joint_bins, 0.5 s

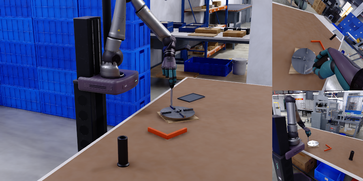R joints -50 14 -18 125 -43 57 132, 388 70 168, 7 -3 -100, 34 -94 5, 19, tips 16 31 123, 23 62 124, 6 67 124, -10 43 56, -22 42 50. Torso joints 635. Base. Camera 1046 -1686 682, -43 86 -29, 90 44 -1

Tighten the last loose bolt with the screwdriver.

128 129 128 128 128 127 129 11 128 128 128 128 128 128 128 128 128 128 128 128 128 128 128 128 128 128 128
